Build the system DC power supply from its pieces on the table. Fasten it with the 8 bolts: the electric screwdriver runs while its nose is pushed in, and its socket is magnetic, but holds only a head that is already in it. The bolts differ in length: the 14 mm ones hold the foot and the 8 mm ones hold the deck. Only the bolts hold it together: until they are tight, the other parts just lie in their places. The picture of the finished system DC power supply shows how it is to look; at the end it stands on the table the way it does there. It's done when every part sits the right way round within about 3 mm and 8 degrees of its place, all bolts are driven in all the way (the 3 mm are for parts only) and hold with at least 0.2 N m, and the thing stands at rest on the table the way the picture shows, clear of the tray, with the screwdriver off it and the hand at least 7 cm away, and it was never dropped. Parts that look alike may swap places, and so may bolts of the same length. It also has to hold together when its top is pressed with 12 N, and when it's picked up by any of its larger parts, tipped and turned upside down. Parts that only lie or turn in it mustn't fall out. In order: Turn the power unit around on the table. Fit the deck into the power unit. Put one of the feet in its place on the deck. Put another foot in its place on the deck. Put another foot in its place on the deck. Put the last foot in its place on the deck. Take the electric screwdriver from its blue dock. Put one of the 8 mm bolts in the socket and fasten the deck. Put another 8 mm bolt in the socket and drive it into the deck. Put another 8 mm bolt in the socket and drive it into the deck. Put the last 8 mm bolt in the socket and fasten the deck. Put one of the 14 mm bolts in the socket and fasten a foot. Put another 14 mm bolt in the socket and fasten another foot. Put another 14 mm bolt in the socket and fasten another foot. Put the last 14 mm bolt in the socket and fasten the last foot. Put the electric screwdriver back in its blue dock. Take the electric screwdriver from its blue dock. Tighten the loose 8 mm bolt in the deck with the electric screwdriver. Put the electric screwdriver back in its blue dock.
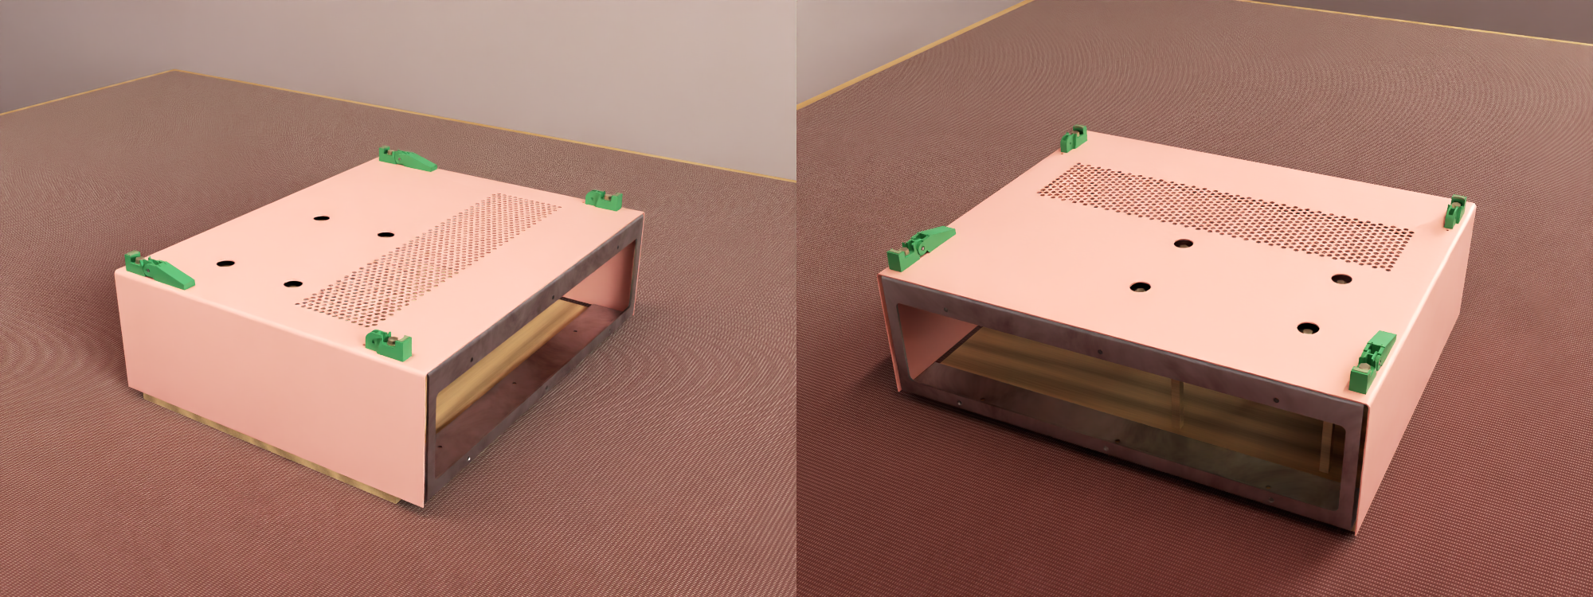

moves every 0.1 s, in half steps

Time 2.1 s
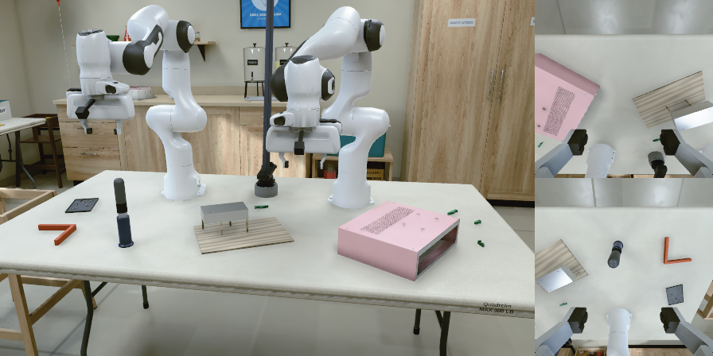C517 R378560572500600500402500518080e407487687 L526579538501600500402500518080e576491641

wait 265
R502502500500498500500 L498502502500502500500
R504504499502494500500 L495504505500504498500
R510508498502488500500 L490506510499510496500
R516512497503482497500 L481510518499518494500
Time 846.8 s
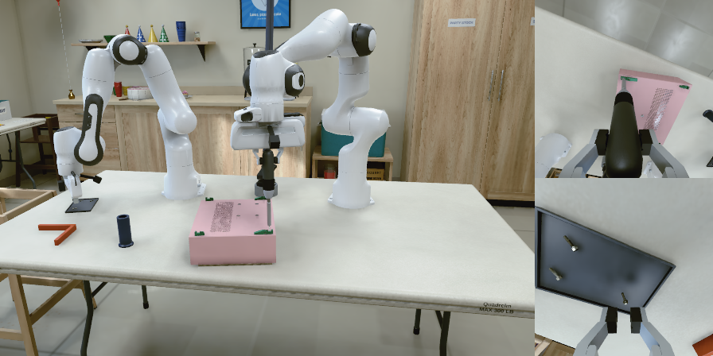C517 R311644655500600500552500414014e370500674 L502576537501600498402501483032e568495634

L500508502
L500506500
L500504500
hold
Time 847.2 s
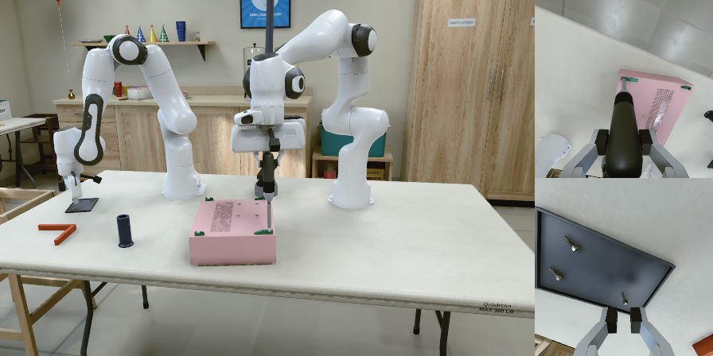C517 R311644655500600500552500414014e370500674 L502578537501600498402501483032e568495634

L500500500
hold
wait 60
L502500500
L502502500
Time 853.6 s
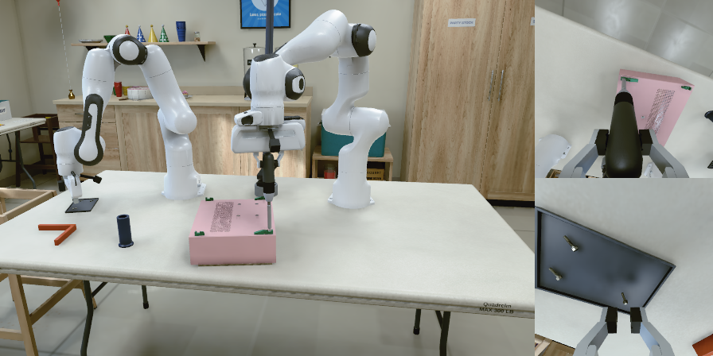C517 R311644655500600500552500414014e370500674 L502578537501600498402501483032e568495634

L502504500
L500504500
hold
hold
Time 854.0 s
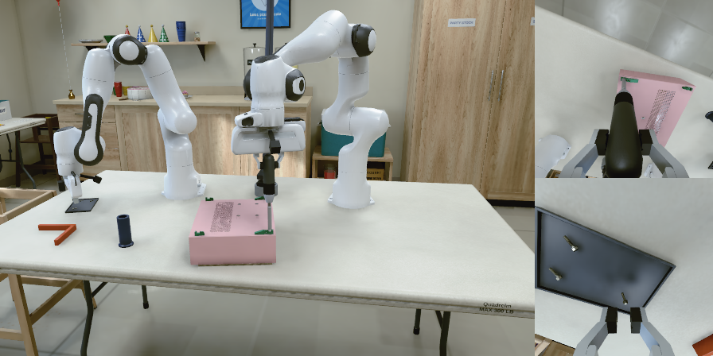C517 R311644655500600500552500414014e370500674 L503579537501600498402501483032e567495633

hold
hold
hold
hold
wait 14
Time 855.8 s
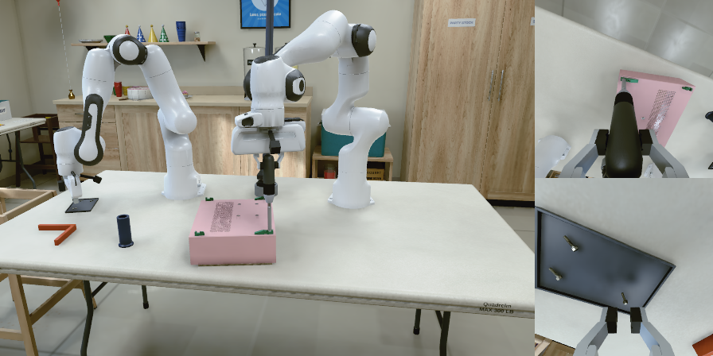C517 R311644655500600500552500414014e370500674 L503579537501600498402500483032e567495634

hold
hold
hold
hold
hold
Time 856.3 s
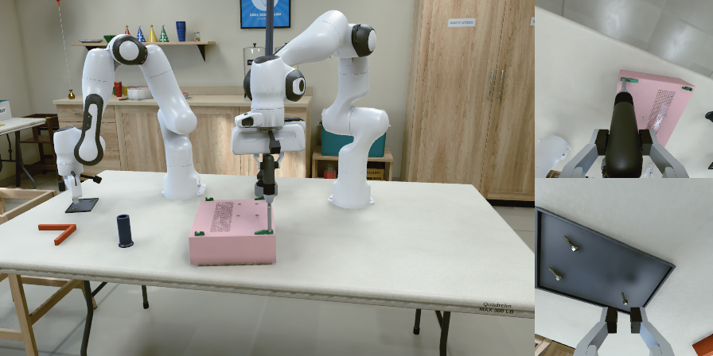C517 R311644655500600500552500414014e370500674 L503579537501600498402500483032e567495634

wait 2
L500500500
L500504500
L500508500
L500510500
hold
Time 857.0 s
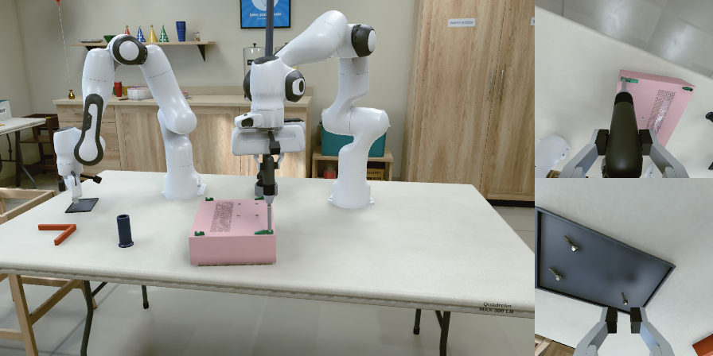C517 R311644655500600500552500414014e370500674 L502580537501600498402501483032e567495633

L500508502
L500510502
hold
L500510500
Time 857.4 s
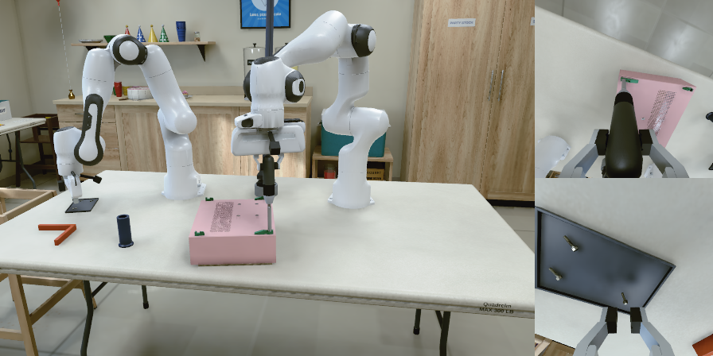C517 R311644655500600500552500414014e370500674 L502580537501600497402501483032e567495633

hold
hold
L502510502
hold
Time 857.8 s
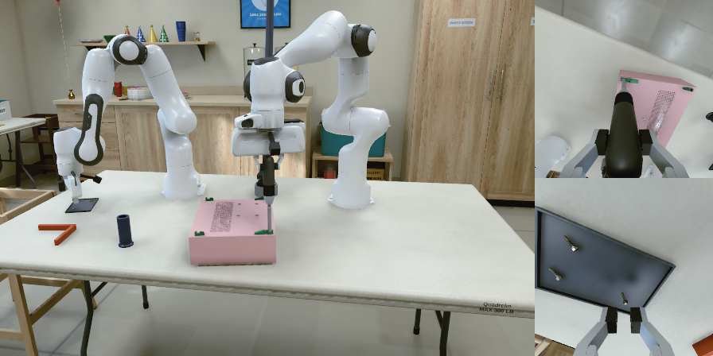C517 R311644655500600500552500414014e370500674 L503580537501600497402500483032e567495633

L500510500
L500510500
hold
hold
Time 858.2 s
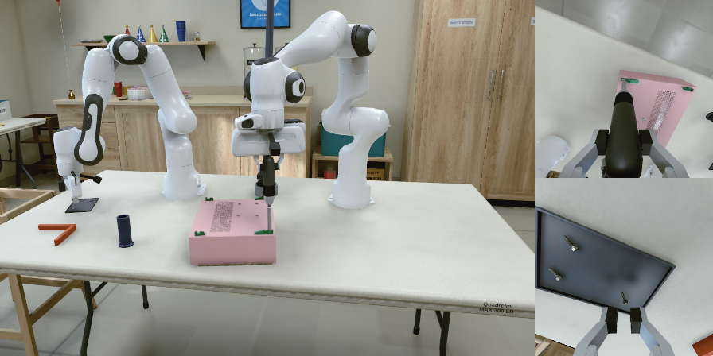C517 R311644655500600500552500414014e370500674 L502580537501600498402501483032e567495633

L500510500
hold
hold
L500510502
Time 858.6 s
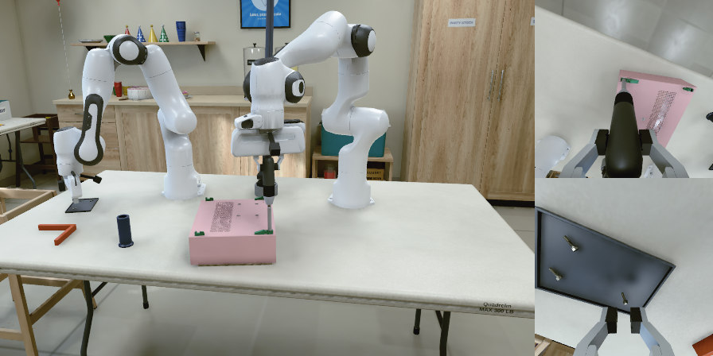C517 R311644655500600500552500414014e370500674 L502580537501600498402501483032e567495633

hold
hold
L500510500
hold
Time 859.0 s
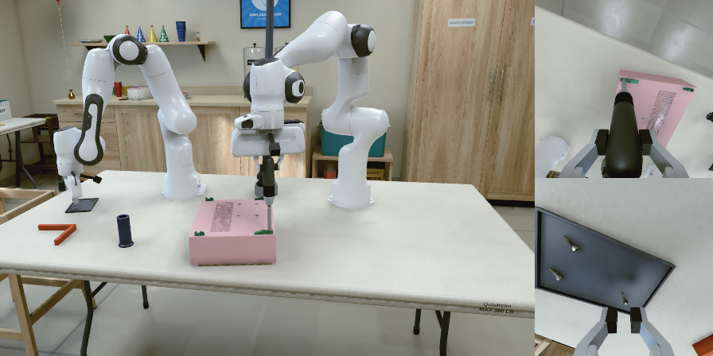C517 R311644655500600500552500414014e370500674 L502581537501600498402501483032e567495633

hold
L502510502
hold
hold
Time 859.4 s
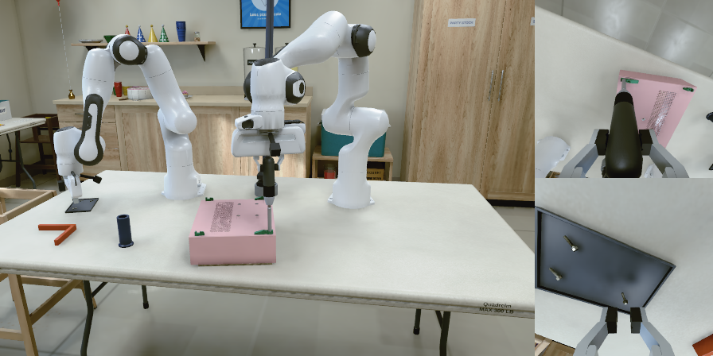C517 R311644655500600500552500414014e370500674 L503581537501600498402500483032e567495633

L500510500
hold
hold
hold
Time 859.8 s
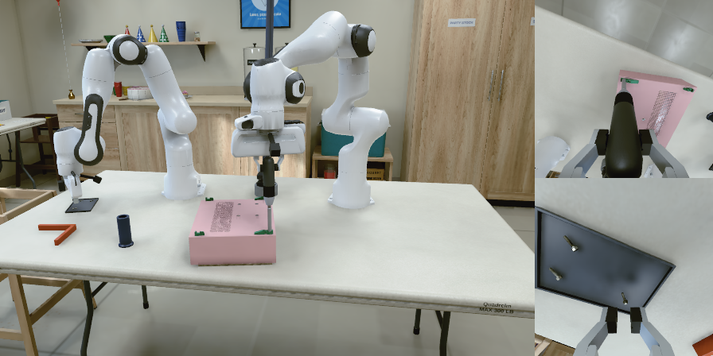C517 R311644655500600500552500414014e370500674 L502581537501600498402501483032e567495633

hold
hold
hold
L500510502
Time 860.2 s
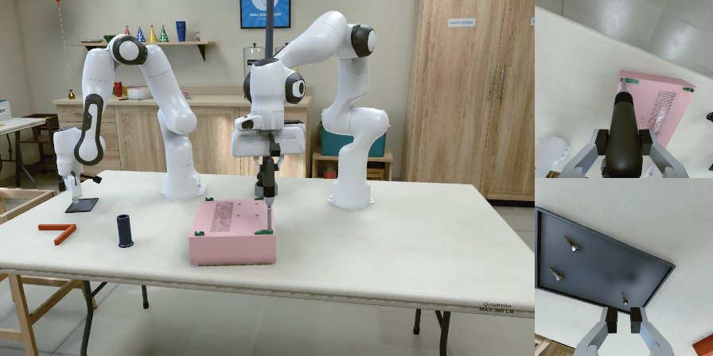C517 R311644655500600500552500414014e370500674 L502581537501600498402501483032e567495633

hold
hold
hold
L500510500
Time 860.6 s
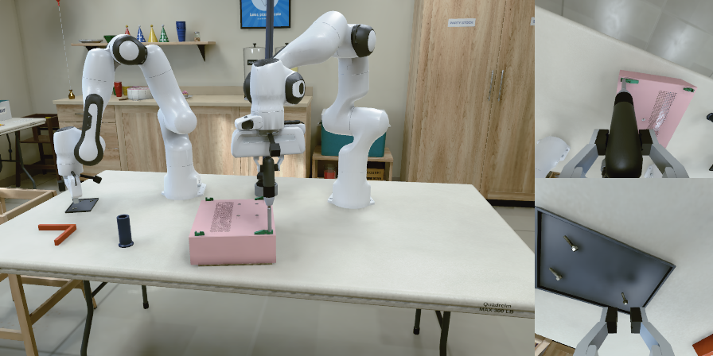C517 R311644655500600500552500414014e370500674 L502581537501600498402501483032e567495633

hold
hold
hold
hold
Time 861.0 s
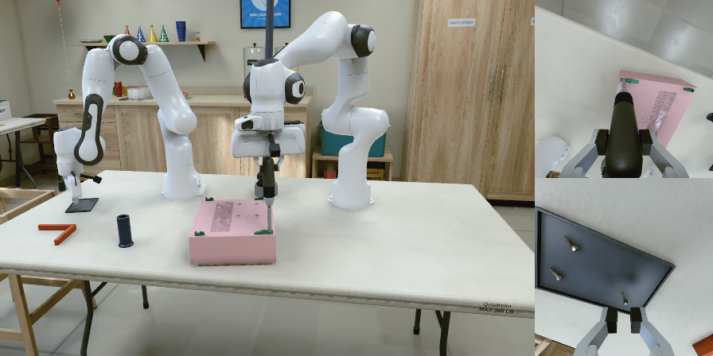C517 R311644655500600500552500414014e370500674 L502581537501600498402501483032e567495633

hold
L500510502
L500510502
hold
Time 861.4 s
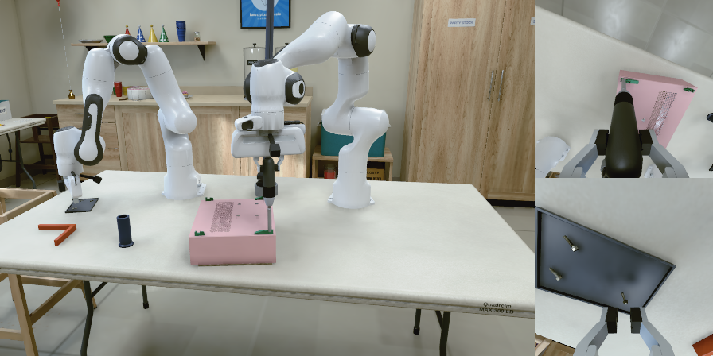C517 R311644655500600500552500414014e370500674 L502581537501600498402501483032e567495633

hold
hold
hold
hold
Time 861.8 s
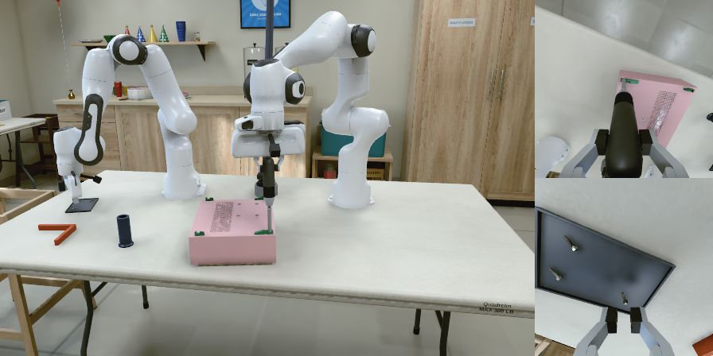C517 R311644655500600500552500414014e370500674 L502581537501600498402501483032e567495633

hold
hold
L500512500
hold
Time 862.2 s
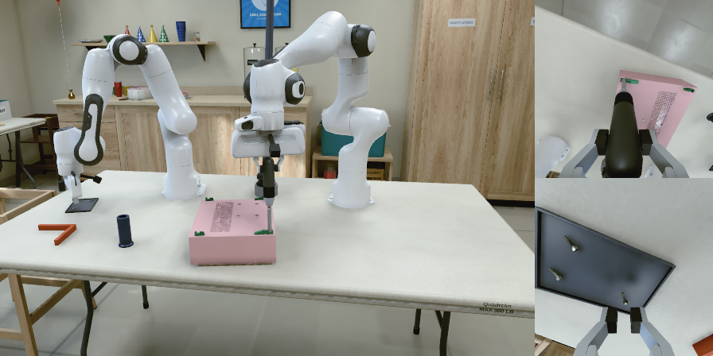C517 R311644655500600500552500414014e370500674 L502581537501600498402501483032e567495633

L500510502
hold
hold
hold
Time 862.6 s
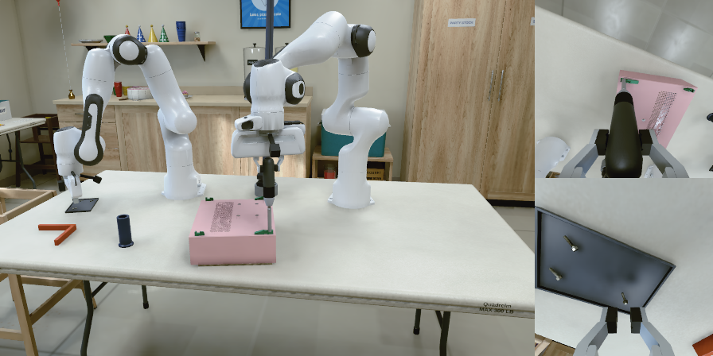C517 R311644655500600500552500414014e370500674 L502581537501600498402501483032e567495633

hold
hold
hold
hold
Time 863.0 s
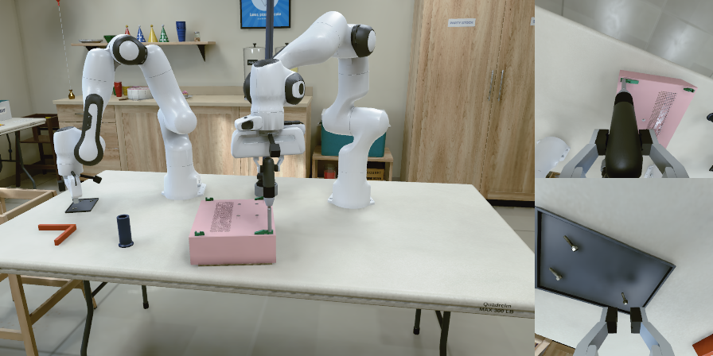C517 R311644655500600500552500414014e370500674 L502581537501600498402501483032e567495633

hold
hold
hold
hold
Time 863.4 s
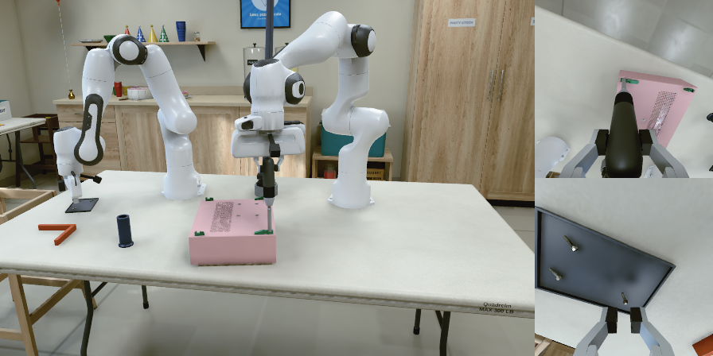C517 R311644655500600500552500414014e370500674 L502581537501600498402501483032e567495633

hold
hold
hold
hold
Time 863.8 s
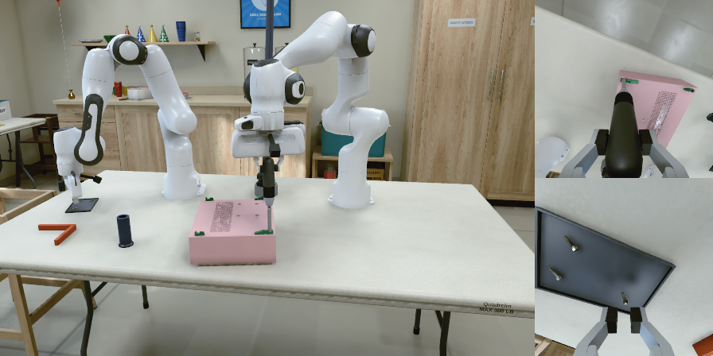C517 R311644655500600500552500414014e370500674 L502581537501600498402501483032e567495633

hold
hold
hold
hold
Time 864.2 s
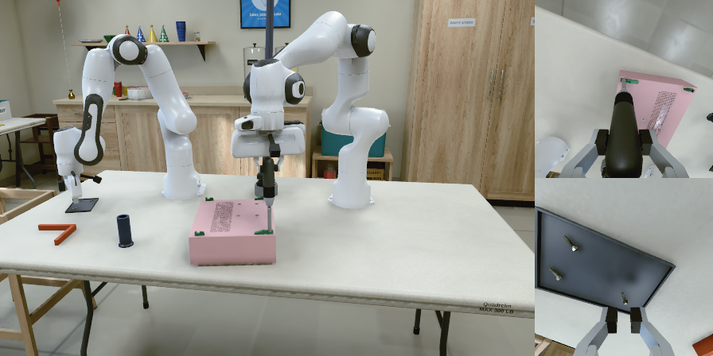C517 R311644655500600500552500414014e370500674 L502581537501600498402501483032e567495633

hold
hold
hold
hold
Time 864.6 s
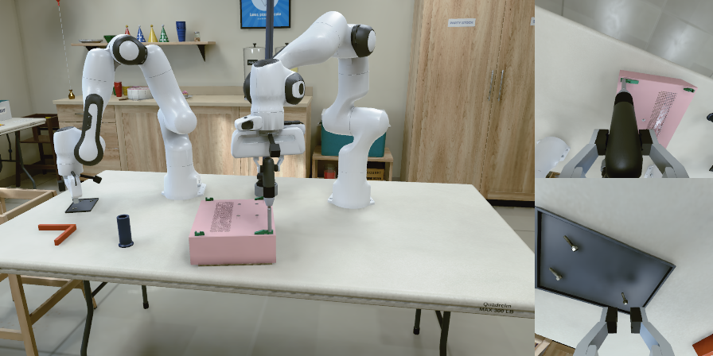C517 R311644655500600500552500414014e370500674 L502581537501600498402501483032e567495633

hold
hold
hold
hold
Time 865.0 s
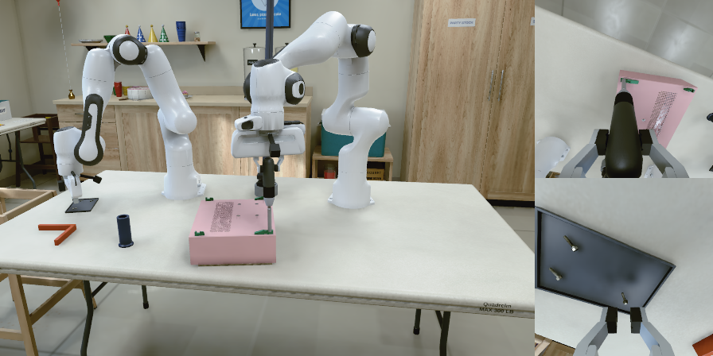C517 R311644655500600500552500414014e370500674 L502581537501600498402501483032e567495633

hold
hold
hold
hold
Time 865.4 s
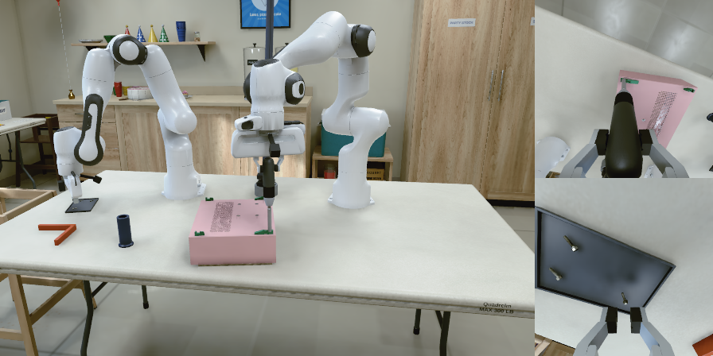C517 R311644655500600500552500414014e370500674 L502581537501600498402501483032e567495633

hold
hold
hold
hold
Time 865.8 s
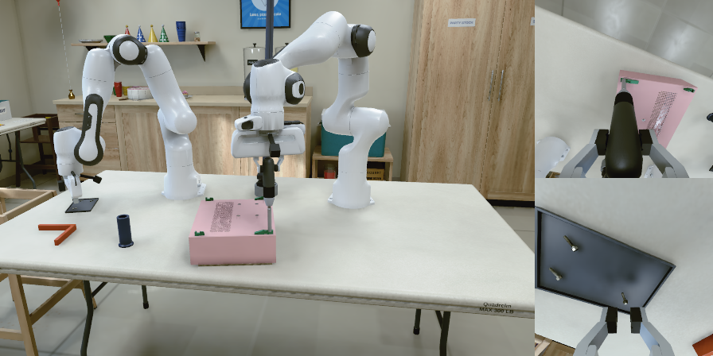C517 R311644655500600500552500414014e370500674 L502581537501600498402501483032e567495633

hold
hold
hold
hold
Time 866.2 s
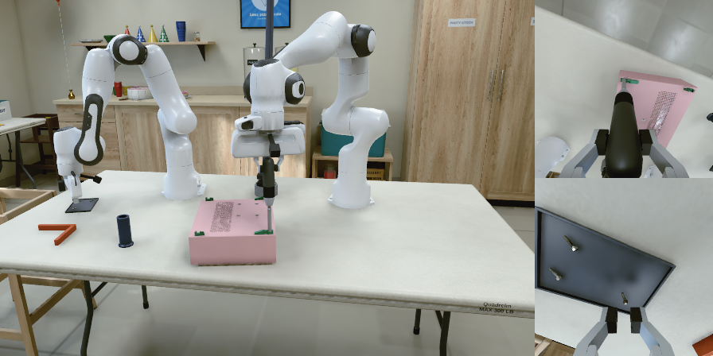C517 R311644655500600500552500414014e370500674 L502581537501600498402501483032e567495633

hold
hold
hold
hold
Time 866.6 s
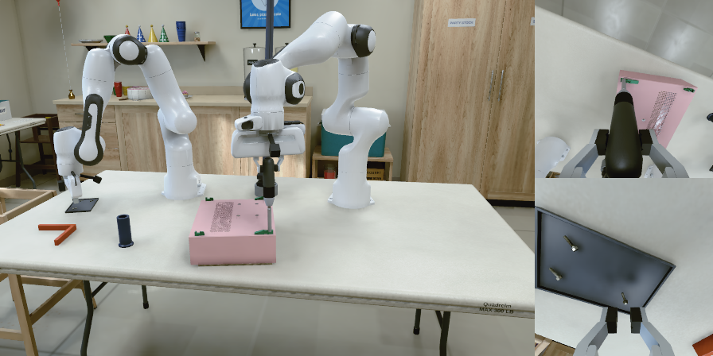C517 R311644655500600500552500414014e370500674 L502581537501600498402501483032e567495633

hold
hold
hold
hold
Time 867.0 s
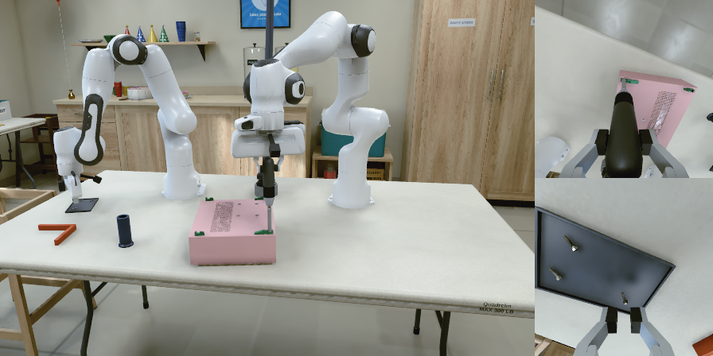C517 R311644655500600500552500414014e370500674 L502581537501600498402501483032e567495633

hold
hold
hold
hold
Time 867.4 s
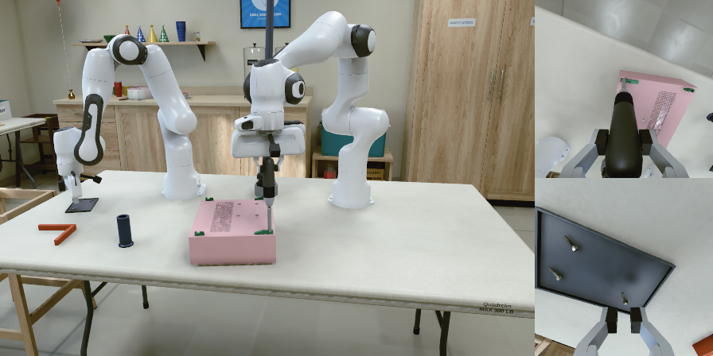C517 R311644655500600500552500414014e370500674 L502581537501600498402501483032e567495633

hold
hold
hold
hold
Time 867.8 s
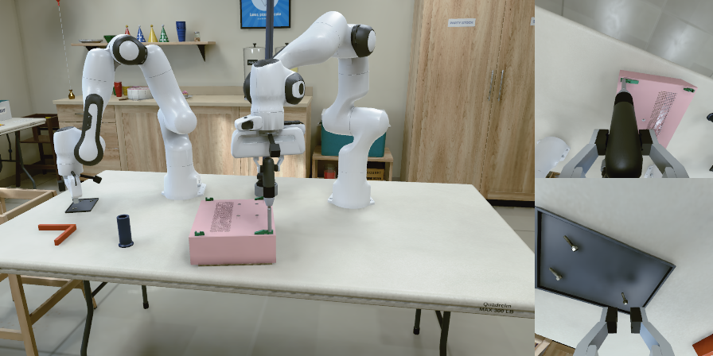C517 R311644655500600500552500414014e370500674 L502581537501600498402501483032e567495633

hold
hold
hold
hold
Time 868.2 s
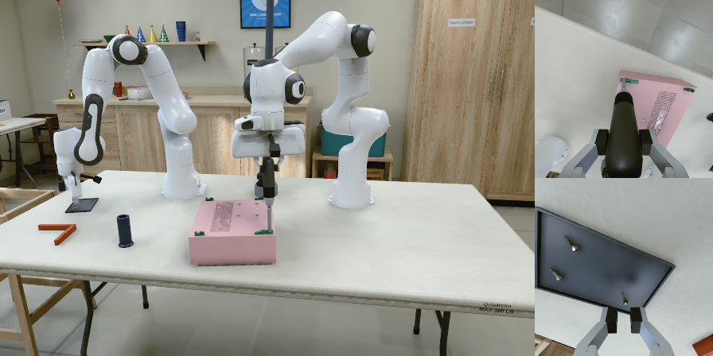C517 R311644655500600500552500414014e370500674 L502581537501600498402501483032e567495633

hold
hold
hold
hold
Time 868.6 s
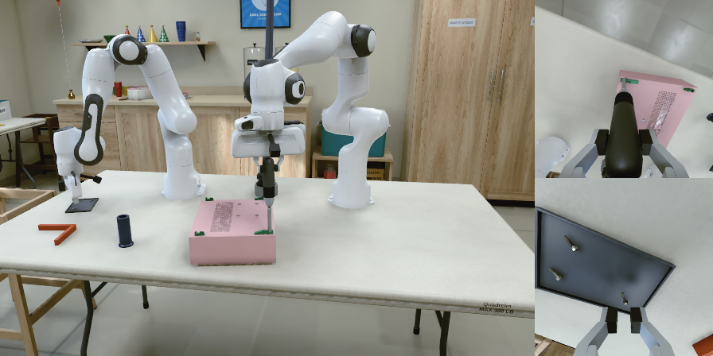C517 R311644655500600500552500414014e370500674 L502581537501600498402501483032e567495633

hold
hold
hold
hold
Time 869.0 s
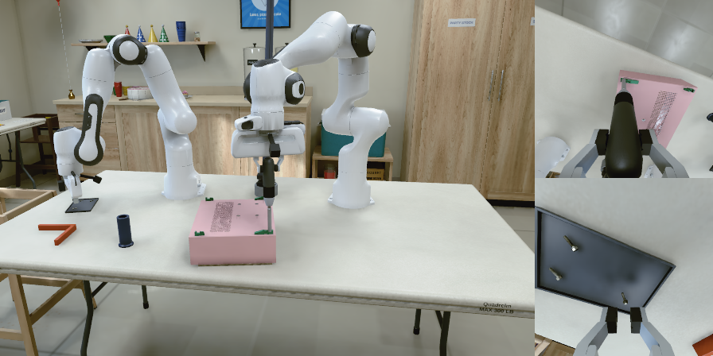C517 R311644655500600500552500414014e370500674 L502581537501600498402501483032e567495633

hold
hold
hold
hold
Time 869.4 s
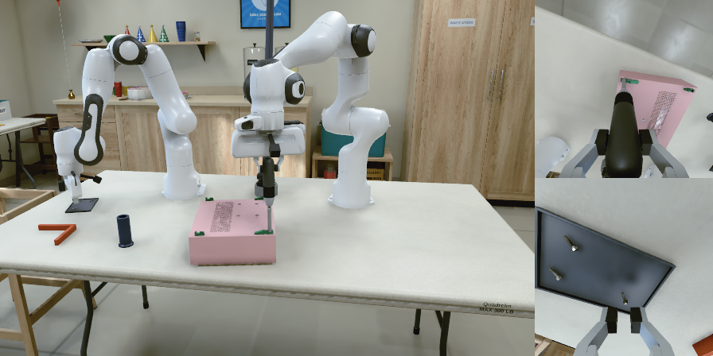C517 R311644655500600500552500414014e370500674 L502581537501600498402501483032e567495633

hold
hold
hold
hold
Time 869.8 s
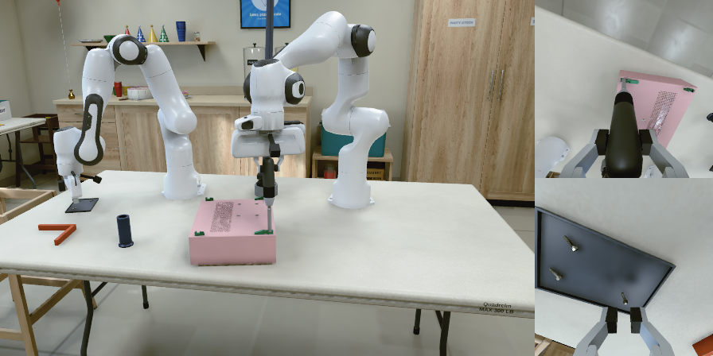C517 R311644655500600500552500414014e370500674 L502581537501600498402501483032e567495633

hold
hold
hold
hold
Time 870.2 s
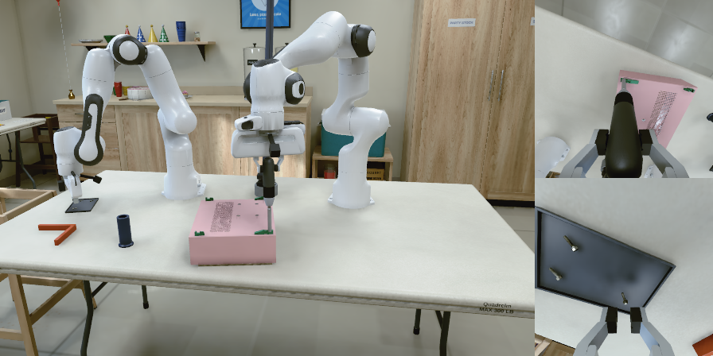C517 R311644655500600500552500414014e370500674 L502581537501600498402501483032e567495633

hold
hold
hold
hold
